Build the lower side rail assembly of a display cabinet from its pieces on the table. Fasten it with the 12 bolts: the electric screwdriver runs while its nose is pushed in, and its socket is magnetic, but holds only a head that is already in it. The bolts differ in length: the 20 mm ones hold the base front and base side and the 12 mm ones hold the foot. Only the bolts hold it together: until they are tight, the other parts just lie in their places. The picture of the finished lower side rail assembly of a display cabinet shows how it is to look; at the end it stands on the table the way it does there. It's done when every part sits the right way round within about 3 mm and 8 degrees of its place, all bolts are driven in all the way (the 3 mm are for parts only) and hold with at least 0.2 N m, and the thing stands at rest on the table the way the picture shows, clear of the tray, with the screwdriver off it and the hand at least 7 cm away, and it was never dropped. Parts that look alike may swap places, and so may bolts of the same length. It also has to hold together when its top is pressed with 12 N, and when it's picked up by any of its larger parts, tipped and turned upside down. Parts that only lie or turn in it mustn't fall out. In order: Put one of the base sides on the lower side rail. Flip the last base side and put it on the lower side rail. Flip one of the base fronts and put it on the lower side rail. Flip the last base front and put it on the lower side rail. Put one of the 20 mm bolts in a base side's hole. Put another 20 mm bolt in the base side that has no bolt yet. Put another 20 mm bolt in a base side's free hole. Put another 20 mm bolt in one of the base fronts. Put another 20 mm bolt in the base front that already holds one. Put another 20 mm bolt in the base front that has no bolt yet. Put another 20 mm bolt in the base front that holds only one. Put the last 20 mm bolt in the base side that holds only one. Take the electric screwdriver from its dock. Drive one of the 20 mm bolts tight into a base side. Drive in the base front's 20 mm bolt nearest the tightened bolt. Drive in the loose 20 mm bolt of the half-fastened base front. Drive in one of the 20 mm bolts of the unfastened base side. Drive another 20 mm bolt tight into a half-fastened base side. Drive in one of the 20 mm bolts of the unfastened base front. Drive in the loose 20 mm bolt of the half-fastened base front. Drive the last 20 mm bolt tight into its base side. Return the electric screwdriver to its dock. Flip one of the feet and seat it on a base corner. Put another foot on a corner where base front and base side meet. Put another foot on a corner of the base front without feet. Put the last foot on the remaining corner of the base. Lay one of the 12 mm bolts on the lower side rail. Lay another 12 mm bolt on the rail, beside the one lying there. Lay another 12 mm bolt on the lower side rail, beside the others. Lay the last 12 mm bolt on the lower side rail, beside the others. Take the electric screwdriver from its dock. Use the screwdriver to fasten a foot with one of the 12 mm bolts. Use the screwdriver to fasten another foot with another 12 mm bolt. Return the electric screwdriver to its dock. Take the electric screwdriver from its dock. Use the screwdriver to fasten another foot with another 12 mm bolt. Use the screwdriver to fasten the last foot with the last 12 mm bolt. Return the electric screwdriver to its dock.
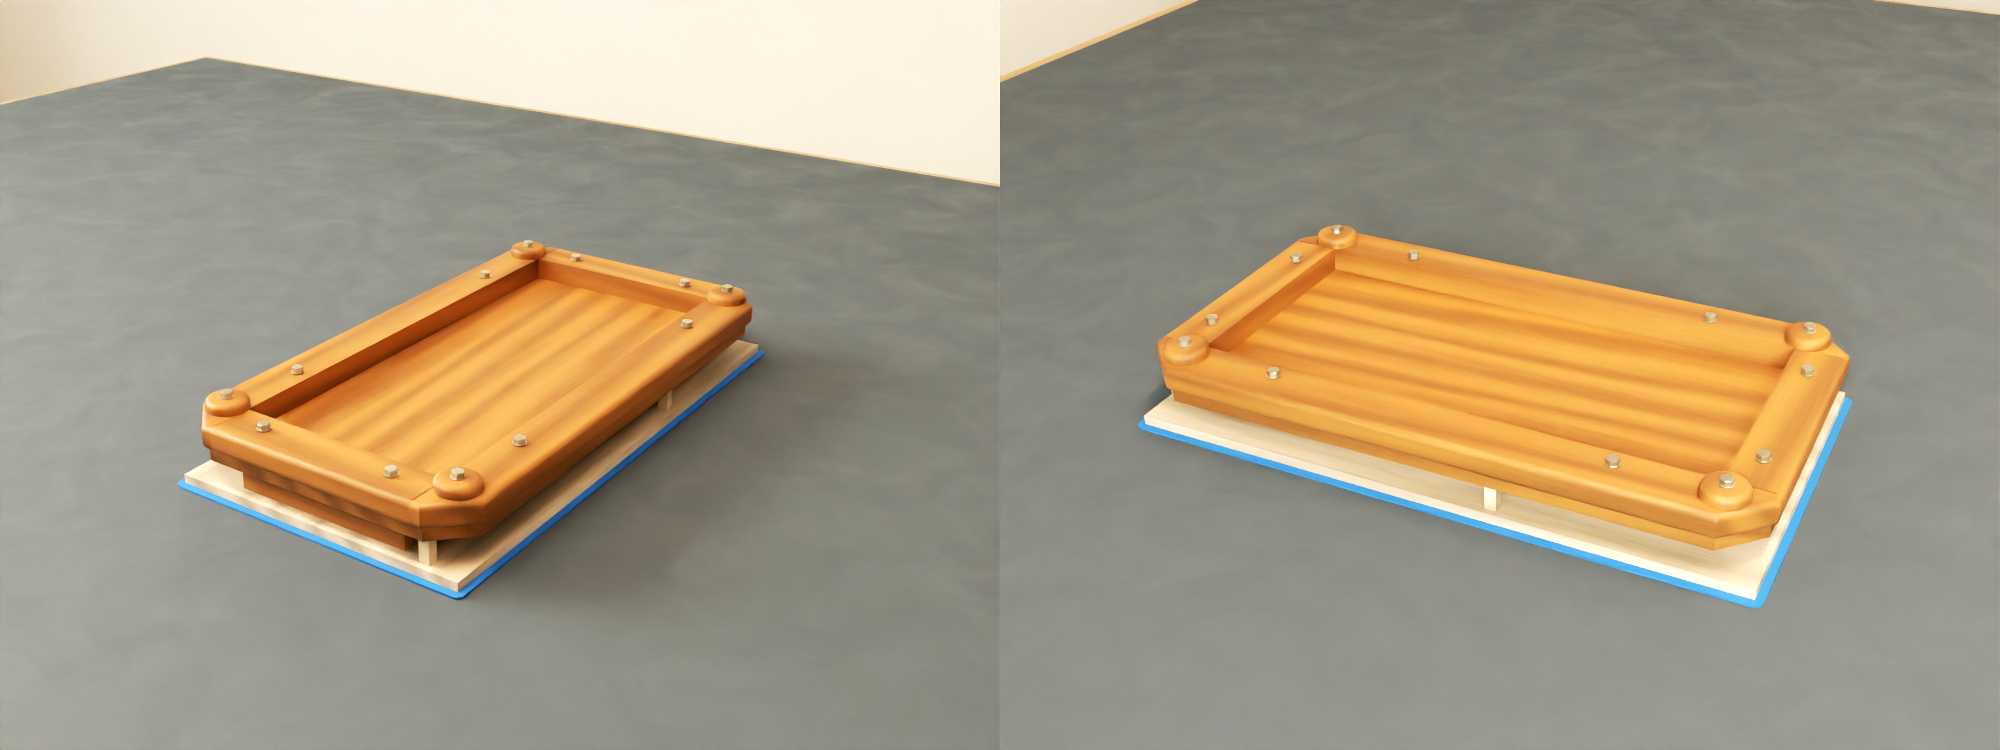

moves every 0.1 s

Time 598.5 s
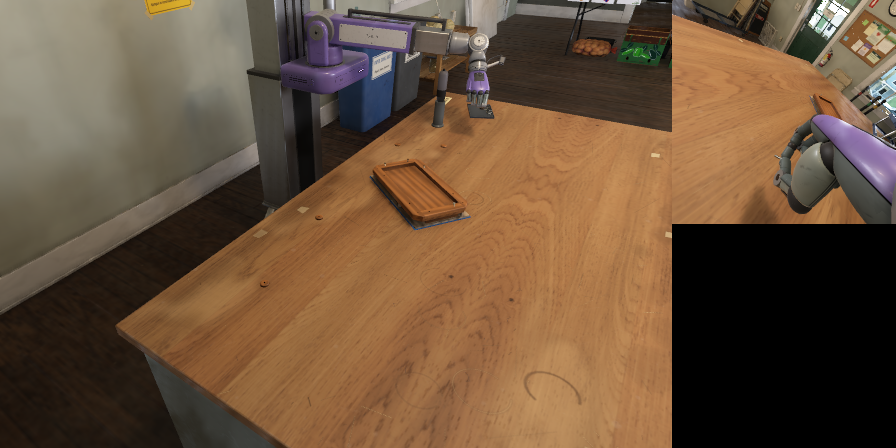C535 R628644634505600495486496401000t518543602i520554603m507533570r492529564l483531557e603593674

R479499450497490508500
R479499451496489509500
R478499451496489509500
R478500451496490509500
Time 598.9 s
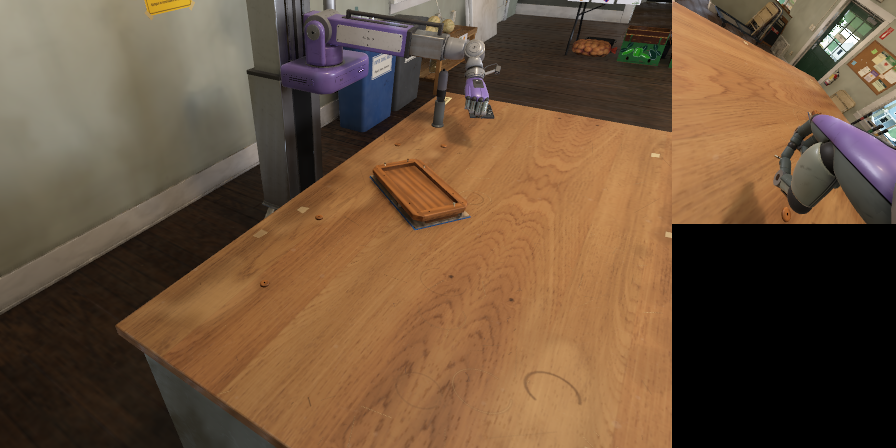C535 R619643613494599491502491400000t518543602i520554603m507533570r492529564l483531557e596594659

R479500451496490509500
R479500452496490510500
R479500452496490511500i500497498
R479500451496490511500
